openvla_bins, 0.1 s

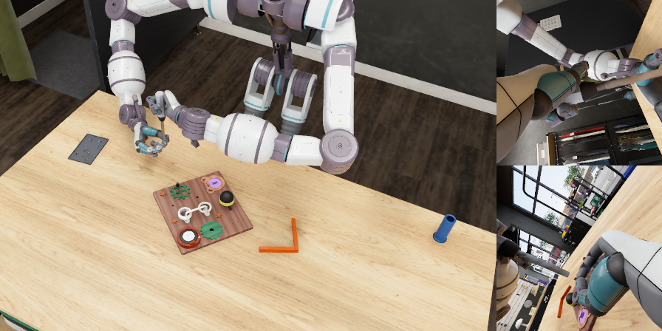R -297 -70 1792, 92 27 -28, -39 71 -59, 0, tips 25 50 133, 28 65 135, 9 55 84. L -363 -194 1673, -97 8 24, -7 82 -57, 0, tips 82 -119 97, 31 -41 81, 7 -45 73. Base. Camera 2149, 5 -69 -72

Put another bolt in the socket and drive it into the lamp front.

128 128 128 128 130 130 0 128 128 128 128 128 128 128 128 128 128 128 128 128 128 128 0 128 128 128 128 128 128 128 128 128 128 128 128
